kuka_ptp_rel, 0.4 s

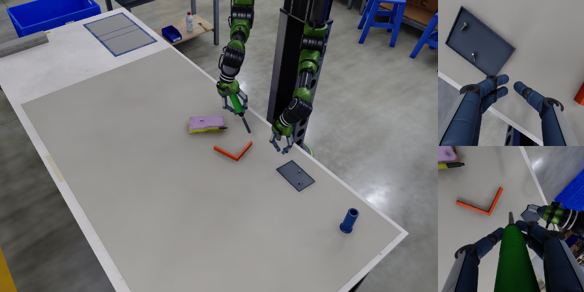R joints -44 28 70 -14 -86 -96, 483 218 1007, -22 39 -89, -75 52 41, 16, tips 0 -17 146, 12 16 146, -12 17 146. L joints 37 -9 88 34 -80 72, 366 383 829, 4 18 -98, 48 -87 -14, 8, tips 0 13 146, 12 -12 146, -12 -12 146. Torso joints 797. Base. Camera 1246 1074 1995, -42 -55 -73, -79 61 0

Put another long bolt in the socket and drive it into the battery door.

R: PTP_REL {A1 0.01, A2 -0.04, A3 0.08, A4 0.00, A5 -0.02, A6 -0.01}
R: GRIP(1.3)
L: PTP_REL {A1 8.39, A2 8.04, A3 -9.32, A4 0.63, A5 0.29, A6 17.89}
L: GRIP(8.1)
